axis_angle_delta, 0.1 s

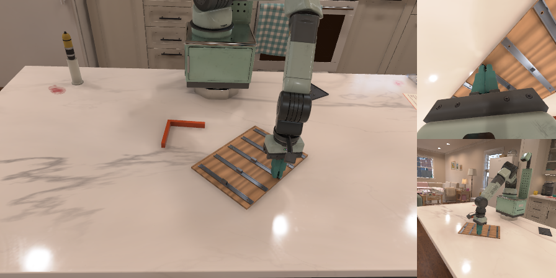R 524 150 25, 0 0 -100, 8 -100 0, 4. Camera 1155 -93 649, -78 5 -62, 3 100 4

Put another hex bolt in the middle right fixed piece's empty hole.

position: 0.0 0.0 0.3; rotation: 0.38 -0.15 0.91 0.1; gripper: 0.0
